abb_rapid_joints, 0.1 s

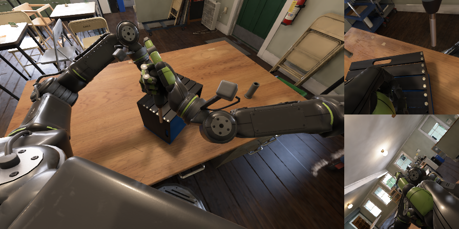R joints 91 16 -98 130 151 45 19, 282 199 431, -35 93 12, 93 32 18, 0, tips 64 95 80, 22 34 63, 6 32 58, -12 29 54, -28 41 70. L joints 63 52 -46 99 100 -100 -31, 416 240 228, -22 17 -96, -15 97 21, 0, tips 18 -39 106, 19 -51 108, 6 -44 67, -10 -41 60, -22 -40 54. Torso joints 409. Base. Camera 92 28 608, 56 20 -81, 35 -94 0
T_ROB_R: MoveAbsJ [91.4,16.1,-98.3,129.8,150.6,44.8,18.9], vmax, fine, tool0;
T_ROB_R: g_MoveTo 0.0;
T_ROB_R: Set_thumb [64.4,95.0,80.0];
T_ROB_R: Set_index [21.7,33.8,62.9];
T_ROB_R: Set_middle [5.6,31.6,58.4];
T_ROB_R: Set_ring [-11.6,28.9,53.8];
T_ROB_R: Set_little [-28.1,41.5,70.2];
T_ROB_L: MoveAbsJ [62.5,51.7,-45.9,99.4,99.7,-99.7,-31.5], vmax, fine, tool0;
T_ROB_L: g_MoveTo 0.0;
T_ROB_L: Set_thumb [17.8,-38.9,105.8];
T_ROB_L: Set_index [19.1,-51.5,107.9];
T_ROB_L: Set_middle [6.2,-44.1,67.2];
T_ROB_L: Set_ring [-10.3,-40.9,59.7];
T_ROB_L: Set_little [-21.5,-40.3,54.2];
Set_torso [408.5];
Set_base [0.0,0.0,0.0];

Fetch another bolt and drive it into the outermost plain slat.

T_ROB_R: MoveAbsJ [91.7,16.1,-98.3,129.8,150.9,44.7,18.8], vmax, fine, tool0;
T_ROB_R: Set_thumb [63.9,95.2,80.0];
T_ROB_R: Set_index [21.7,35.7,61.7];
T_ROB_R: Set_middle [5.4,35.3,56.1];
T_ROB_R: Set_ring [-12.0,31.8,49.9];
T_ROB_R: Set_little [-28.2,41.3,68.2];
T_ROB_L: MoveAbsJ [60.8,50.3,-44.1,101.6,102.3,-98.3,-39.8], vmax, fine, tool0;
T_ROB_L: g_MoveTo 0.2;
T_ROB_L: Set_thumb [18.0,-41.4,104.5];
T_ROB_L: Set_index [19.4,-50.3,106.7];
T_ROB_L: Set_middle [6.2,-44.2,67.2];
T_ROB_L: Set_ring [-10.0,-41.0,60.2];
T_ROB_L: Set_little [-21.1,-40.2,54.1];
Set_base [0.1,-0.1,0.0];
